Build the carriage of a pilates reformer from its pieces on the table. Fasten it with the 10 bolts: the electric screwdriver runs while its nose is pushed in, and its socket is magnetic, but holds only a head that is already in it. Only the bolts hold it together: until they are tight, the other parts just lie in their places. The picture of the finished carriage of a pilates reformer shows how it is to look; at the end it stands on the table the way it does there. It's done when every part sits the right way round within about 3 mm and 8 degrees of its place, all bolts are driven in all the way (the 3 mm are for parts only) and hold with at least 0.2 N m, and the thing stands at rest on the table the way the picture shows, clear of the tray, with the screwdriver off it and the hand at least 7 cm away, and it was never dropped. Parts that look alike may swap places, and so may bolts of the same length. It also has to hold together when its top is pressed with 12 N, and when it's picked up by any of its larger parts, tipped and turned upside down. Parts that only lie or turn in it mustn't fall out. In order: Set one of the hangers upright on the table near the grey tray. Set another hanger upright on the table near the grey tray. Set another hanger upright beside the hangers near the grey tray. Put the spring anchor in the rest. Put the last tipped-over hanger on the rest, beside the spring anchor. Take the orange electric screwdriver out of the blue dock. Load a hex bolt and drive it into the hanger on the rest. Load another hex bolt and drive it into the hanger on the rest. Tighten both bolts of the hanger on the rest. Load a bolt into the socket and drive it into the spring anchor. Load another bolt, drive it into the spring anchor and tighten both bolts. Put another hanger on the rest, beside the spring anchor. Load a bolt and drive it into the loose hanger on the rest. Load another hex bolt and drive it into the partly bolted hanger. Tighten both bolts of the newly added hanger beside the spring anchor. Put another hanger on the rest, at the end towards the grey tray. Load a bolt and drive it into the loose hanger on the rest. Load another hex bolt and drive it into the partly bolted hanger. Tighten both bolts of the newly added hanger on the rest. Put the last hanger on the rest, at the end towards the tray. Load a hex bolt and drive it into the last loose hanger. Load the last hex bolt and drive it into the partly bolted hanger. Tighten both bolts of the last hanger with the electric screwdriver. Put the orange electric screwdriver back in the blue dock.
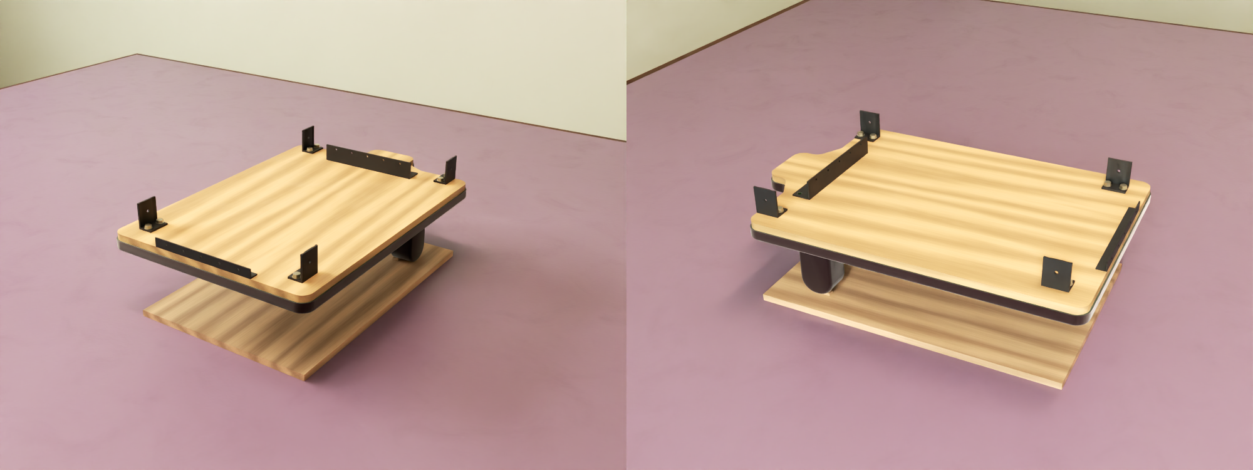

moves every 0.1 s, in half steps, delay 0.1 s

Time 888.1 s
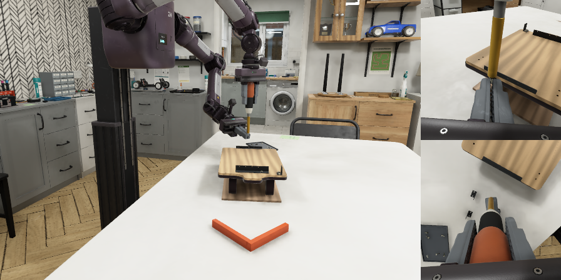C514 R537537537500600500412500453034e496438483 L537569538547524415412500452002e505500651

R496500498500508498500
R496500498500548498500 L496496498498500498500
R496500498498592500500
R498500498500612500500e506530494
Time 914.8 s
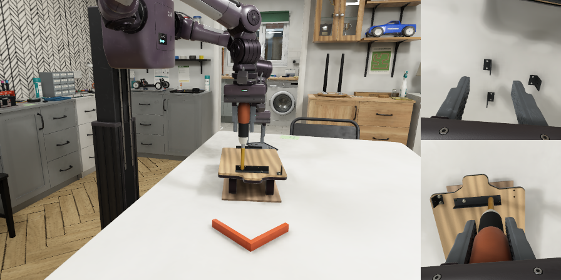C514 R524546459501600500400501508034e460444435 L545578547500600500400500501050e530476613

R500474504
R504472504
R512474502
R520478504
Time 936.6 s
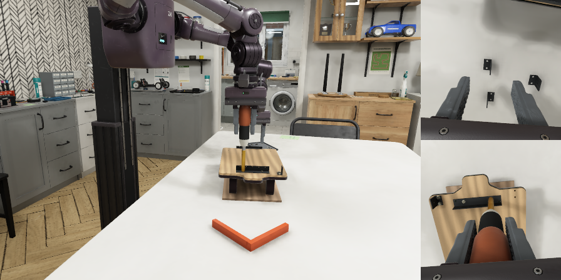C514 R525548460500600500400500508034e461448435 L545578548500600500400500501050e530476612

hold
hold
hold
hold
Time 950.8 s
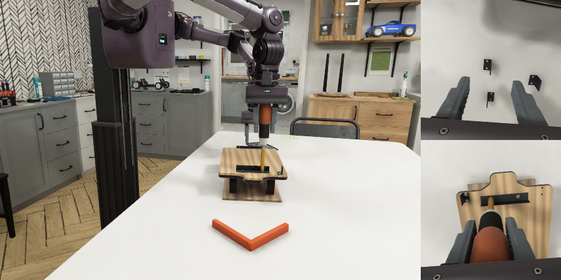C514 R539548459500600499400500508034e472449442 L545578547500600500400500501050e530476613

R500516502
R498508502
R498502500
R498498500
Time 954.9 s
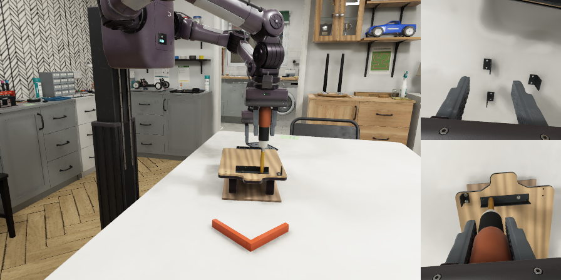C514 R539549459499600501400499508034e472449442 L545578548500600500400500501050e530476612

R498492502
hold
hold
hold
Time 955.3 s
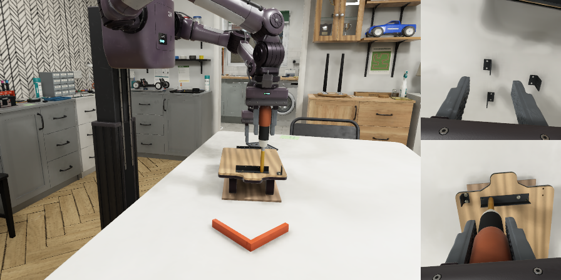C514 R538548459499600500400499508034e472449442 L545578547500600500400500501050e530476613

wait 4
R498496500
hold
hold
hold
R500494500
hold
R500492502498492500500
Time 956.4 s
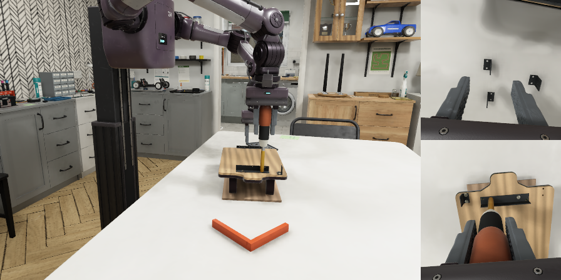C514 R539548459500600500400499508034e472449442 L545578548500600500400500501050e530476613

R498490502498478500500
R498488502498488498500
R498490504498514498500
R496492504500518500500
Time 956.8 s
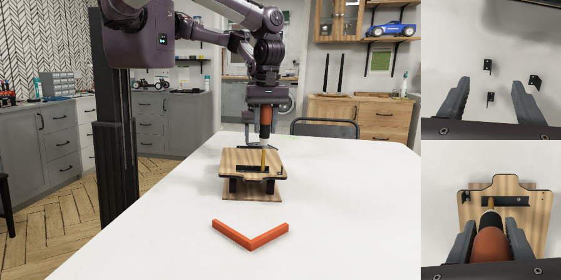C514 R539547458500600499400500505034e472448442 L545578547500600500400500501050e530476613

R496492502
R498492502500502500500
hold
hold
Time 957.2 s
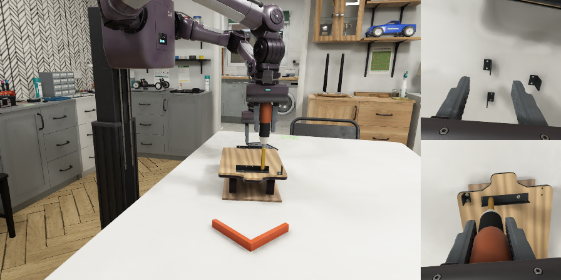C514 R539546458500600499400500508034e472448442 L545578547500600500400500501050e530476613

hold
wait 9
R498490502
R498484502
R496482502
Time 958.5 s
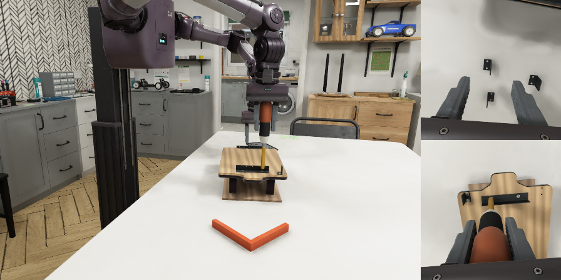C514 R539545458500600499400500508034e471447442 L545578547500600500400500501050e530476613

R496480502
R494478504
R490478506
R486480508
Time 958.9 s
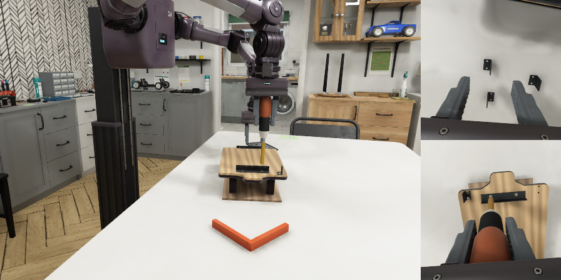C514 R538541459500600499400500508034e470446441 L545578547500600500400500501050e530476613

R482482510
R482486508
R486490508
R492494506
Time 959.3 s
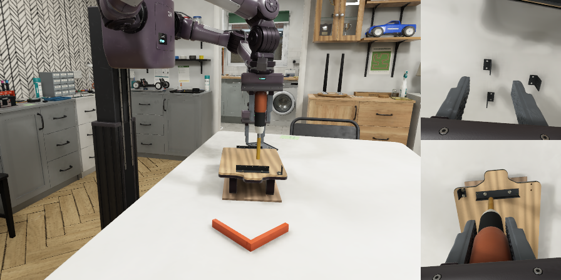C514 R535539460500600499400500508034e468445440 L545578547500600500400500501050e530476613

hold
hold
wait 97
L498500502500500500464
L498510502
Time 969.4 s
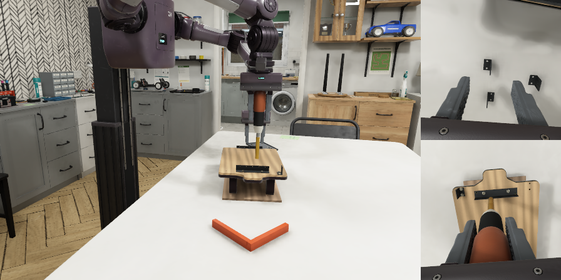C514 R535539460500600499400500508034e467445440 L545578547500600500400500501050e530476612

L498522502
L498536502500502500500
L500544502
L498544502
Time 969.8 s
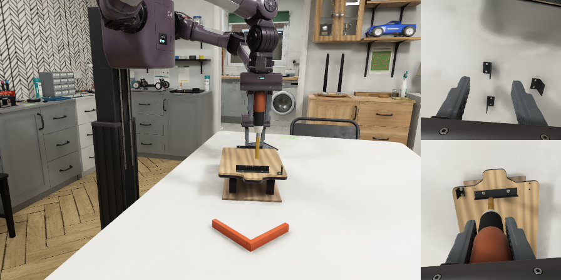C514 R535539460500600499400500508034e467445440 L545583547500600500400500502043e530478611

L498536502
L498526502
L498518502
L498514502
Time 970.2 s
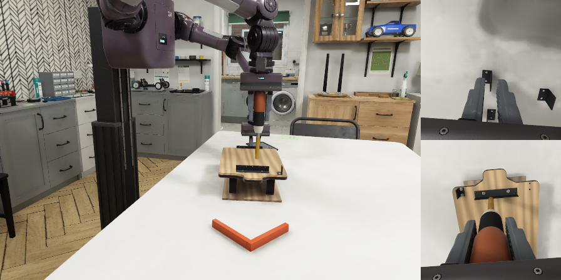C514 R535539460500600499400500508034e467445440 L546591547500600500400500502014e529483608

L498510502
L496506502
hold
hold
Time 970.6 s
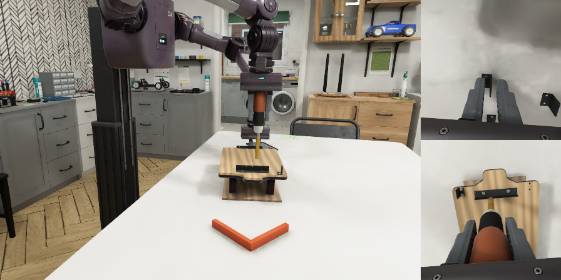C514 R535539460500600499400500508034e467445440 L545594547500600500400500502014e528484608

L498498502500500498486
hold
hold
hold
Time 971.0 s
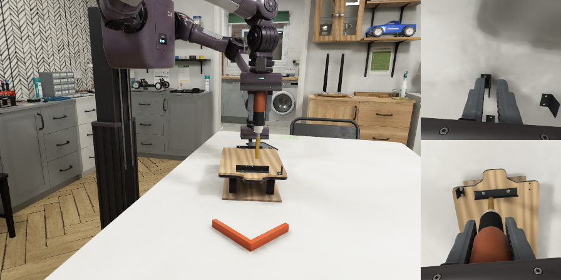C514 R535539460500600499400500508034e467445440 L545594547501600500400501502004e528484608

hold
hold
hold
hold
hold
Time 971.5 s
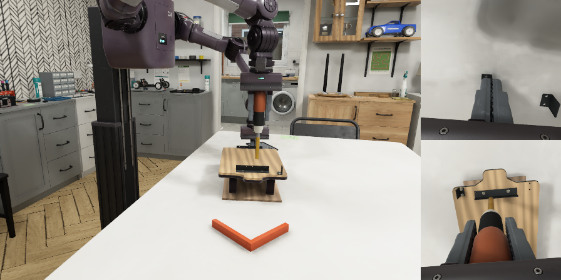C514 R535539460500600499400500508034e467445440 L545594547501600500400501502001e528484608

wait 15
L498494502
L498486502
L500470502500498500500
L500456502500494500500
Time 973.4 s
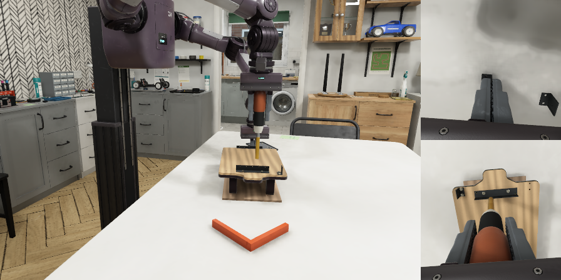C514 R535539460500600499400500508034e467445440 L545592547501600500400501502001e529483609

L500440498500492500500
L500428496500490502500
L500422490500488502500
L502420486500486500500
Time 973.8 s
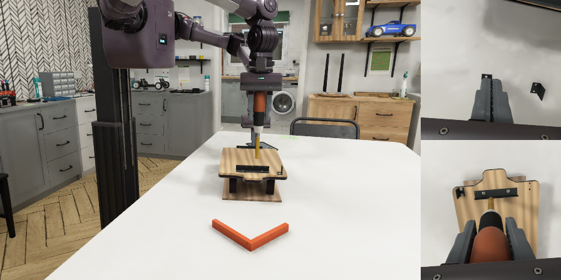C514 R535539460500600499400500508034e467445440 L546578546500600500400500495001e530476611

L506418482500486500500e508460488
L508418478500486500500e510444478
Re508496506 L510422472500486502500e507434466
L511426468500486502500e501434458
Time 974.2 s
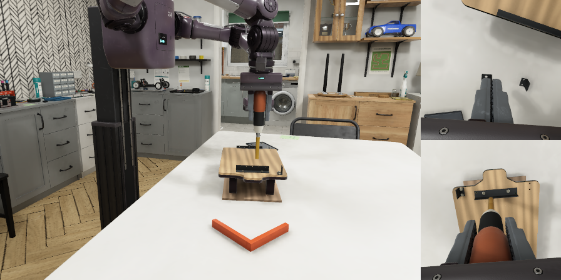C514 R535539460500600499400500508034e467445440 L547563542500600500401500486001e532468610

Re508496506 L513436460500486500500e497438448
L513452458500486500500e493448442
L511470462500486500500e491466446
L511484468500488500500e491478452
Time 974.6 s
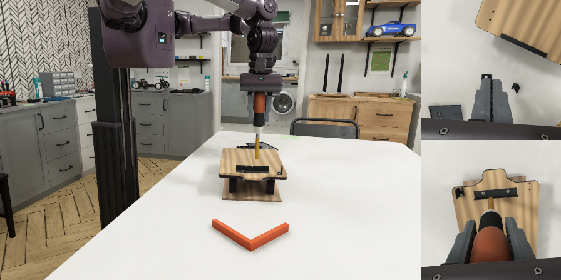C514 R534539460500600499400500508034e468444440 L550550533499600500403499475001e532454600

L508504480500492500500
L504510492
L500506498
hold
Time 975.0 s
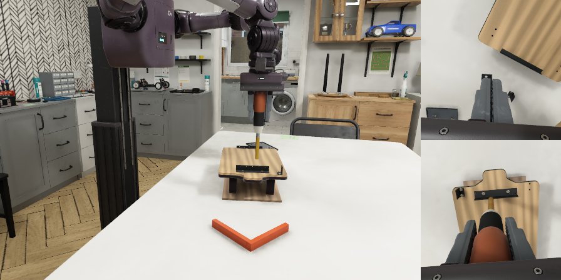C514 R535539460500600499400500508034e468444440 L553549528499600500405499469001e530452593

hold
hold
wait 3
L498498504
hold
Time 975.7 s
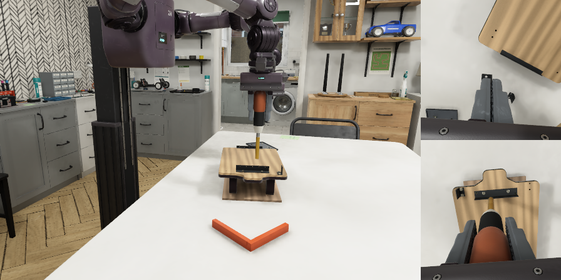C514 R535539460500600499400500508034e468444440 L552549527499600500405499469001e530452593

hold
R498494502
R498486504
R498472504
R498452504
R498436502
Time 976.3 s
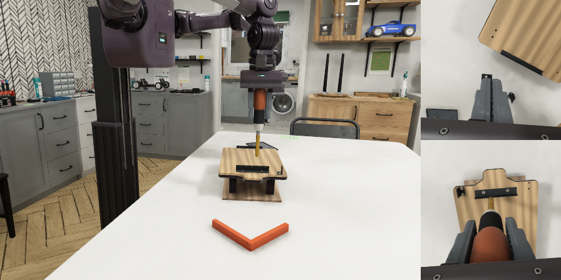C514 R535535460500600499400500508034e467441440 L553549527499600500405499469001e530452593

R498430502e498458512
R496434502
R498450504e500466514
R498470502
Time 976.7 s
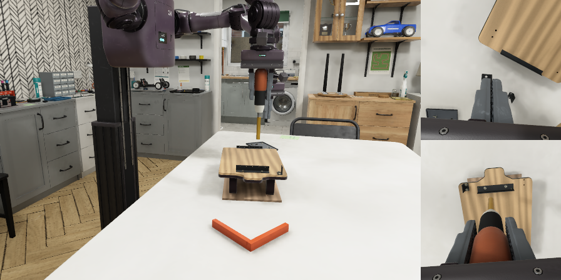C514 R535521460500600499400500508034e465433441 L552549528499600500405500469001e530452593

R498484502
hold
hold
hold
